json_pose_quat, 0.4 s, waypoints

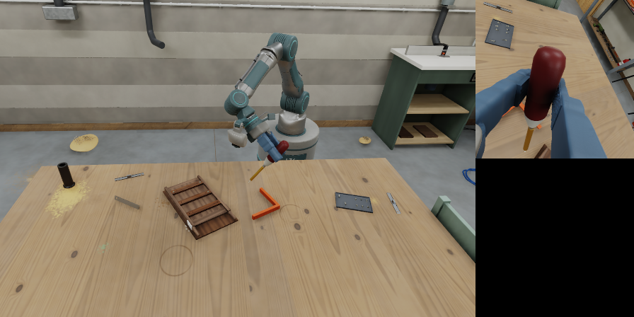R 635 -224 1030, 52 58 -62, 83 -51 22, 32. Base. Camera 1542 -480 1654, -82 10 -56, 10 99 3
{"arm": {"position": [0.635, -0.224, 1.030], "rotation": [0.117, -0.761, -0.482, -0.417], "gripper": 0.032}, "base": [0.000, 0.000, 0.000]}

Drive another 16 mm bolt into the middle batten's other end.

{"arm": {"position": [0.639, -0.391, 1.039], "rotation": [0.095, -0.798, -0.302, -0.512], "gripper": 0.022}}
